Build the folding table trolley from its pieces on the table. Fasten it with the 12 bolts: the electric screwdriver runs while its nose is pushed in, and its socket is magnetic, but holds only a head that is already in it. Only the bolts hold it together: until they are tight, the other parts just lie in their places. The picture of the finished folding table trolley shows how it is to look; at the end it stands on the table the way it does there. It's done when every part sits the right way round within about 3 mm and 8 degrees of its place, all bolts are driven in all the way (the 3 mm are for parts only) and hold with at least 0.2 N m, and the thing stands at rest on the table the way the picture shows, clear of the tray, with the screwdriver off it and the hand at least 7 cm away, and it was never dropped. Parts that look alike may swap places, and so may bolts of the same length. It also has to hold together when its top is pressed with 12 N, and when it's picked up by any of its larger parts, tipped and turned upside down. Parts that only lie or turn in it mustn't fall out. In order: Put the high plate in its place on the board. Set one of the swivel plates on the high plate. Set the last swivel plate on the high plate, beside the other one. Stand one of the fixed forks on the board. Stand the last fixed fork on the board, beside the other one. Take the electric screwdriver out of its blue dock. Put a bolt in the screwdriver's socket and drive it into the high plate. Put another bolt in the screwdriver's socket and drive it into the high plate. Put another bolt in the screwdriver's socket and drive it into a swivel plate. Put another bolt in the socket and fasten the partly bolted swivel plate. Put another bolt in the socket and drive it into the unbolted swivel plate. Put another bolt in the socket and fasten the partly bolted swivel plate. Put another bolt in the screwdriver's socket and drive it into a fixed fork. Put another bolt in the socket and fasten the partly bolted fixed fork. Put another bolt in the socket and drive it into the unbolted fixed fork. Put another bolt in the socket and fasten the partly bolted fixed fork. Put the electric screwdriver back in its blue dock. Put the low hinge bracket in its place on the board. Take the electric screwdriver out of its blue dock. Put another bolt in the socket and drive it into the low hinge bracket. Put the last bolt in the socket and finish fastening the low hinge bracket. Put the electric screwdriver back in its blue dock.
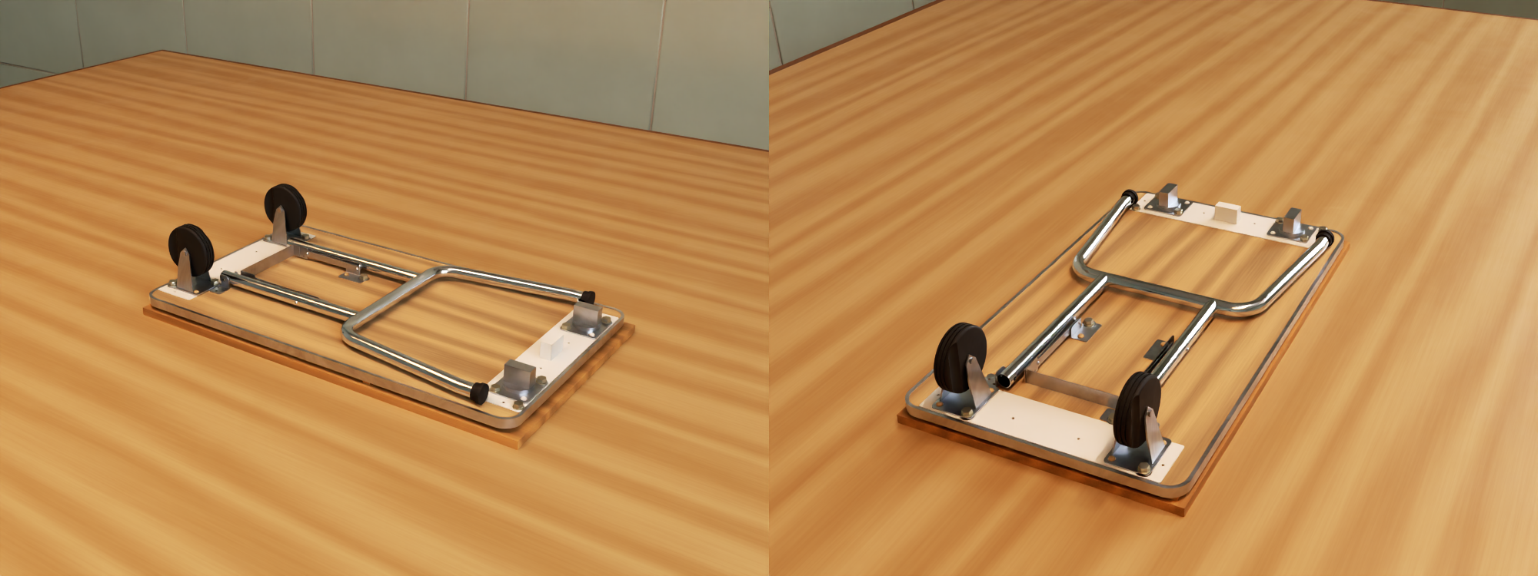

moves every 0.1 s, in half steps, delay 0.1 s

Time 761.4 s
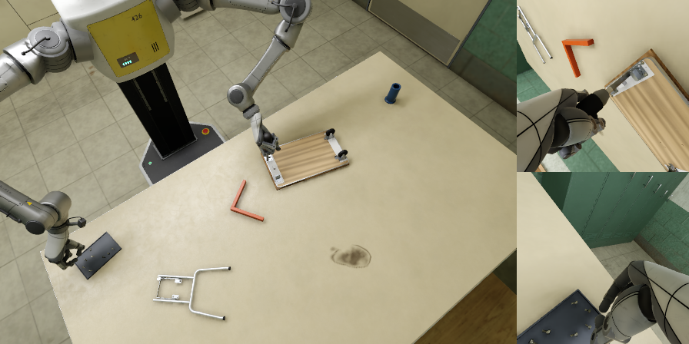C561 R329768317510600500458504409000t518540622i519562624m507547580r489543571e282654369 L509747417593533484531451581000t525419621i525417600m506446588r488459579e521665494

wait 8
L499498502500500500500
hold
L501498503
hold
hold
hold
hold
L501500503
L500502504
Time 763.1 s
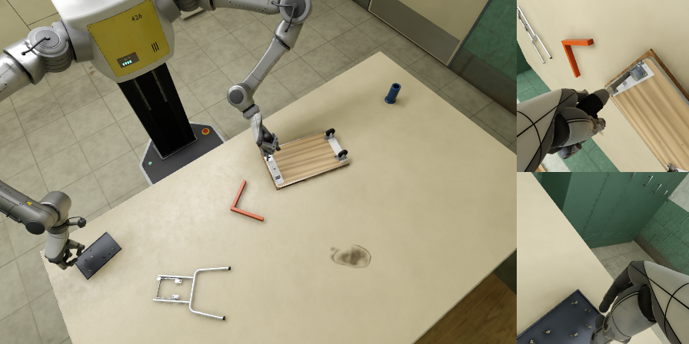C561 R329768317510600500458504409000t518540622i519562624m507547580r489543571e282654369 L509747417593533484531451581000t525418621i525417600m506446588r488459579e521665494

L500502504500500500500
L501504503499500497500
L501504503
L502506504501500498500
hold
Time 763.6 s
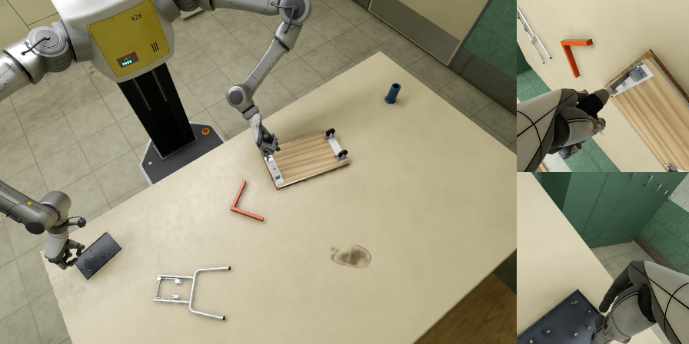C561 R328768318510600500458504409000t518540622i519562624m507547580r489543571e282654369 L508748417593532484531451582000t525418621i525417600m506447587r488459579e520666493

L503504502
L503504502
L504504505500500496500m500501496
L501504506
hold
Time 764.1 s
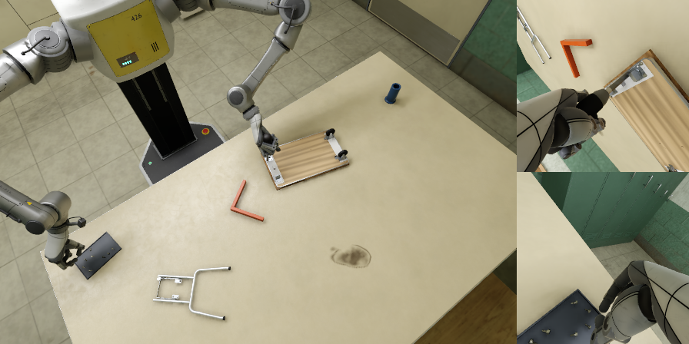C561 R328768318510600500458504409000t518540622i519562624m507547580r489543571e282654369 L509749417593532484531451581000t525418621i525417600m506447587r488459579e520666494

hold
L503504502
L503506502
L504506505
hold
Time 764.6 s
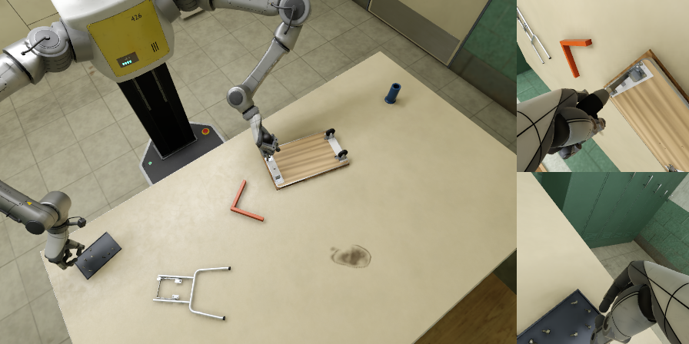C561 R328768318510600500458504409000t518540622i519562624m507547580r489543571e282654369 L509749417593532484531451582000t525418621i525417600m506447587r488459579e520666493

L503504507
hold
L502506504
hold
hold
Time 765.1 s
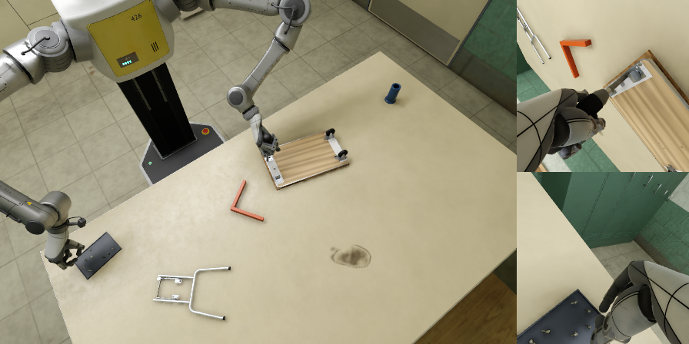C561 R328768318510600500458504409000t518540622i519562624m507547580r489543571e282654369 L509749417593532484531451582000t525418621i525417600m506447587r488459579e520667494

hold
hold
hold
L502506504
hold
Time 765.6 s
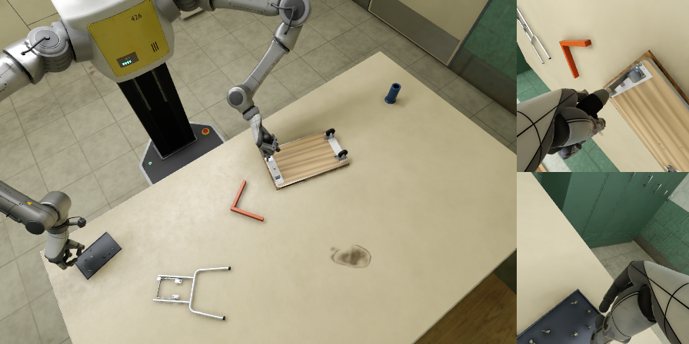C561 R328768318510600500458504409000t518540622i519562624m507547580r489543571e282654369 L509749417593532484531451582000t525418621i525417600m506447587r488459579e520667494

hold
hold
hold
hold
L502506504
